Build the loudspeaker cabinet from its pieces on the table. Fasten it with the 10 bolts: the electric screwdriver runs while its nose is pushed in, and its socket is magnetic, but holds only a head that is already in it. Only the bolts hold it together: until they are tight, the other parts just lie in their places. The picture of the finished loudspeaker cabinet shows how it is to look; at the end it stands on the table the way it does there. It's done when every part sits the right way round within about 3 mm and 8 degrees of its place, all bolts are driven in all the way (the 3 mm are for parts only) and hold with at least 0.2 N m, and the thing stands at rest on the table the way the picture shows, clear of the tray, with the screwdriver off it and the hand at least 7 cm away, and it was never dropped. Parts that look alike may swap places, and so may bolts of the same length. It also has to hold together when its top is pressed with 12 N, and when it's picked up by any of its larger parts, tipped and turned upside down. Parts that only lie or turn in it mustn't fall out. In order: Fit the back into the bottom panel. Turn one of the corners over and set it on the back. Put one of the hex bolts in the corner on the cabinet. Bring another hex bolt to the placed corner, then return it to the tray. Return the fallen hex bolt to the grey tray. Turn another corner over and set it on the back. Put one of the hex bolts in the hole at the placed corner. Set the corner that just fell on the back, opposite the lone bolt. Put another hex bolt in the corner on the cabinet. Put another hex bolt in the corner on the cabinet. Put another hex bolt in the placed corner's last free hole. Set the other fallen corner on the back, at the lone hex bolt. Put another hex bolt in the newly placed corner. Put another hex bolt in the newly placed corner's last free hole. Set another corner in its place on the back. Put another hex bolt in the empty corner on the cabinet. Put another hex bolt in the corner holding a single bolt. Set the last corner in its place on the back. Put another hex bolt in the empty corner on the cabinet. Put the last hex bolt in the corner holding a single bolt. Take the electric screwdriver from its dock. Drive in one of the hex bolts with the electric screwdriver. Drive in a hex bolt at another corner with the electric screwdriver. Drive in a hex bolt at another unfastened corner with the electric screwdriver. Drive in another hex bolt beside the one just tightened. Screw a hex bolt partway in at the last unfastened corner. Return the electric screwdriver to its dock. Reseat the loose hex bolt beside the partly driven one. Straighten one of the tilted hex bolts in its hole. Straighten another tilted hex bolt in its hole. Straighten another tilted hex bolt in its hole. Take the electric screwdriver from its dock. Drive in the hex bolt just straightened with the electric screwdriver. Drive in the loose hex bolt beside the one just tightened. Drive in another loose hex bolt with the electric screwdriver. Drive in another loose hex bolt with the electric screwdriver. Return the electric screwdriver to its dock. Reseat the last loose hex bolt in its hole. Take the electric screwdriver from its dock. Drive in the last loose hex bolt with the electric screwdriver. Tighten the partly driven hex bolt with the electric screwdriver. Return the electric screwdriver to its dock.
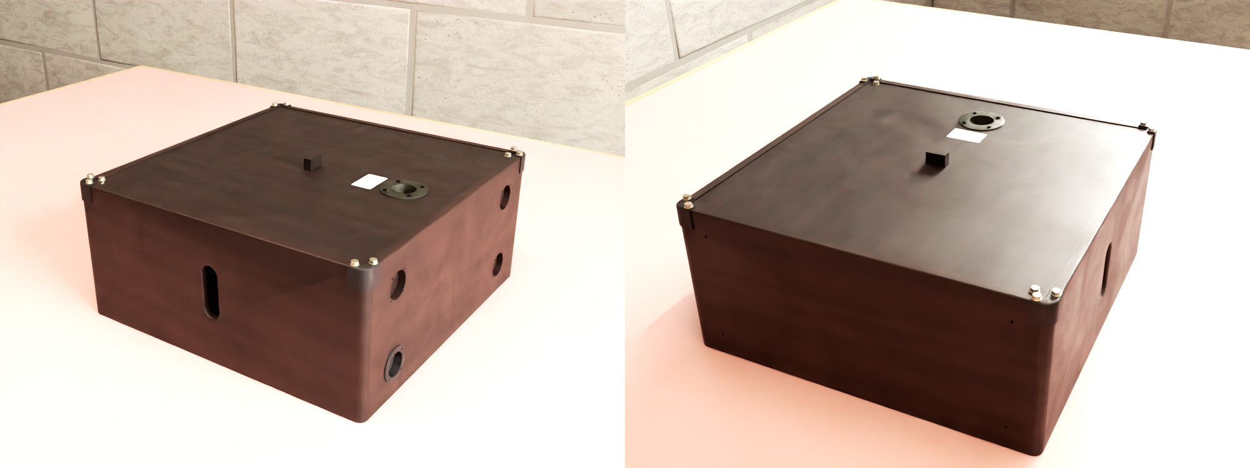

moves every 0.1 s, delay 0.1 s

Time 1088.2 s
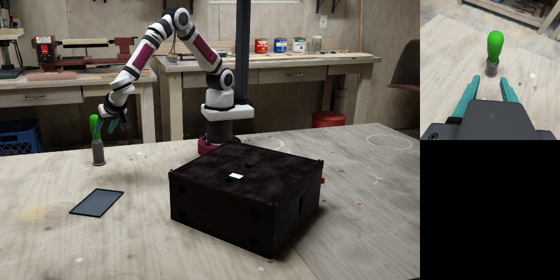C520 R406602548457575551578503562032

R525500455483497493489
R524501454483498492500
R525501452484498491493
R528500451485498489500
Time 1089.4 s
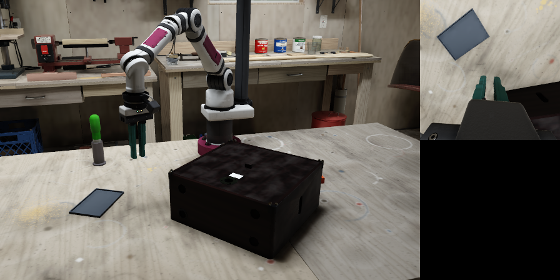C520 R448600490500600501579500562014

R542500464496499483500
R540499466497500484500
R534498470498500486500
R524498479499500490500
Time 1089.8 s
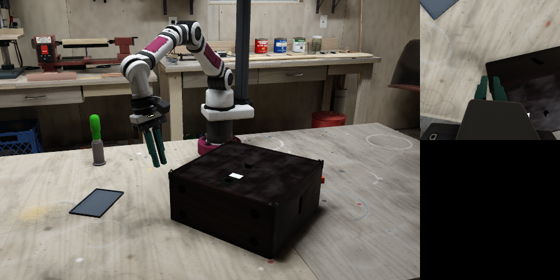C520 R466600475523597497577484562010

R514499488499500494500
R506500494499500496500
hold
hold
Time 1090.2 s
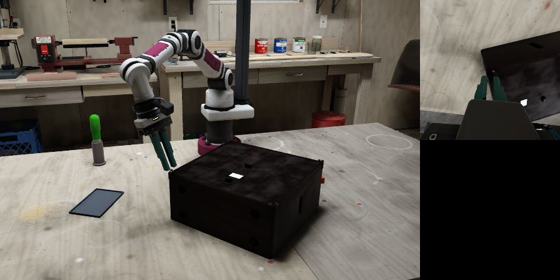C520 R471599471531595497575478563010

hold
hold
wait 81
R500500499501500499500
R500502499503500497500
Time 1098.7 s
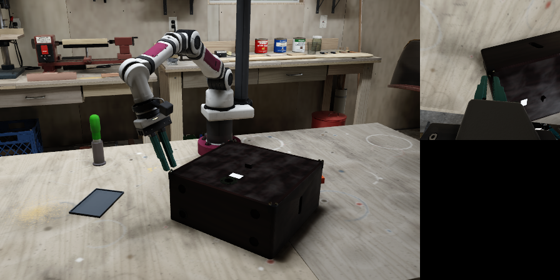C520 R471599471531595497575478563010

R501503499504500496500
R502504499503500496500
R502504499
R501504500
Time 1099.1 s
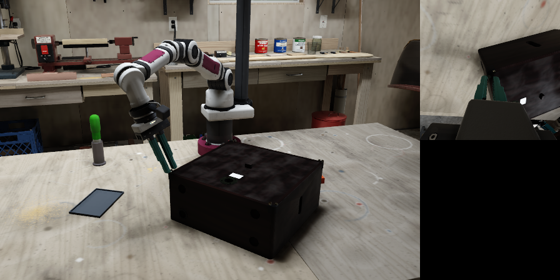C520 R472601470536593501573471562010

R501503500
R501502499
hold
hold
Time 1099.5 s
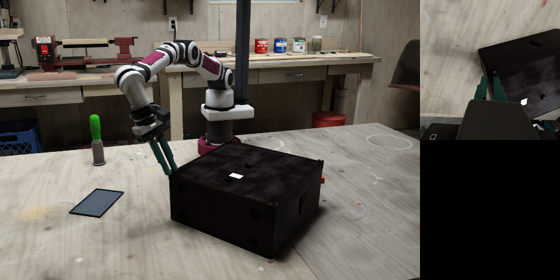C520 R472602470536593501573471562010

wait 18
R500500500500500500496
hold
hold
hold
hold
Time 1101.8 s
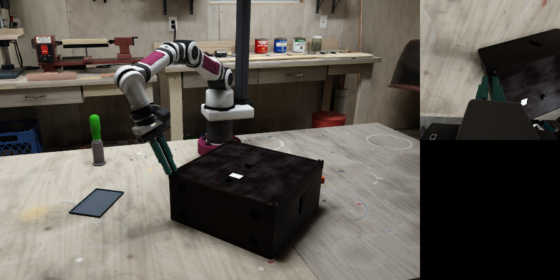C520 R472602470536593501573471562006

R500500500500500499497
hold
R500500500500500500505
hold
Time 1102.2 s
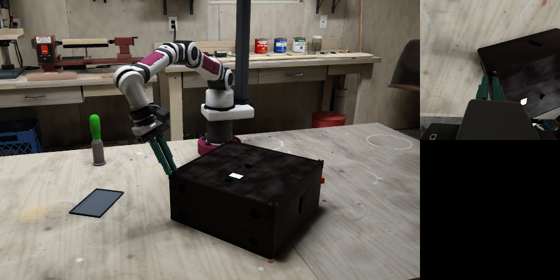C520 R472602470537593501573470562006

hold
hold
hold
hold
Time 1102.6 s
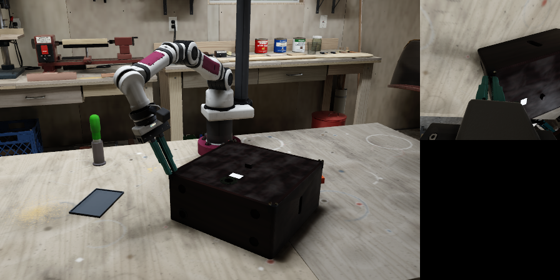C520 R472602470536593501573471562006

hold
hold
hold
hold
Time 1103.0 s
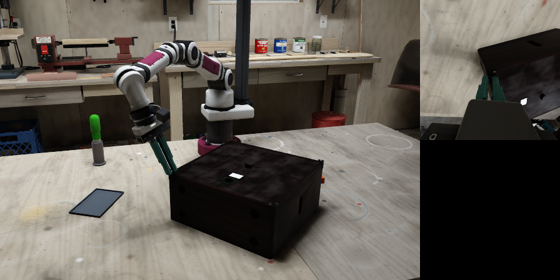C520 R472602470536593501573471562006

R499500500500500502500
R499500500501500503500
R500500500501500504500
R500500500500500505500
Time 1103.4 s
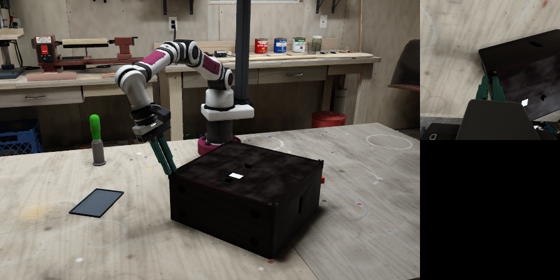C520 R472602470534594502574472561006

R500499500500500506500
R500499500501500506500
R501500500501500507500
R501500500501500507500
